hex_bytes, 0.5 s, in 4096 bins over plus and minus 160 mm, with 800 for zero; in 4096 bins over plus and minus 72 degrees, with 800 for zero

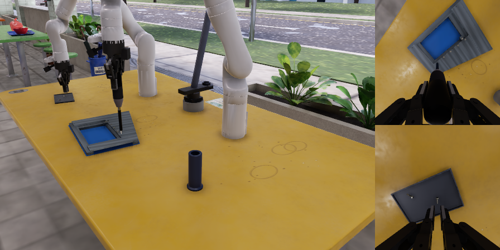R -645 481 1642, 0 100 -1, 1 1 100, 11. L -254 304 1116, -1 100 1, 18 -1 98, 37. Camera 536, 0 39 92, 100 0 0

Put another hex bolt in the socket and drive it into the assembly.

7FB80484D7FD804807DF0801800800800800800FF5
